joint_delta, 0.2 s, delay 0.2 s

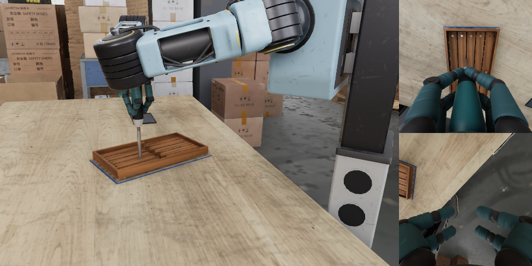R joints 77 79 -59 117 -84 107 -51, 395 -340 278, 0 0 -100, 1 -100 0, 30, tips 19 -23 109, 19 23 109, -19 23 109, -19 -23 109. L joints 70 39 -69 101 -103 101 37, 473 149 168, -1 0 -100, 93 -36 -1, 0, tips 21 6 129, 19 -9 131, -19 -3 129, -19 8 131. Torso joints 681. Base. Camera -132 851 411, 47 -82 -32, -86 -50 2

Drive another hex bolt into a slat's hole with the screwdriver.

R500500500500500500500501t500500500i500500500m500500500r500500500 L496500497499495495499500t498494497i500517491m500511494r500483492 B500500500
